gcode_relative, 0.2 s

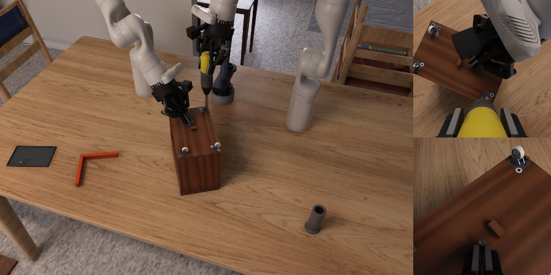R 380 -16 210, 10 57 -82, 99 -17 0, 2. L 303 28 370, 25 -19 -95, -59 -81 0, 37. Camera 1150 309 967, -67 -22 -71, -32 95 1

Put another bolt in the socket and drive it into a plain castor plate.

T1 G91 G1 X0.0 Y0.0 Z0.0 A0.0 B0.0 C0.0 S0.0
T2 G91 G1 X0.0 Y0.0 Z0.0 A0.0 B0.0 C0.0 S25.4
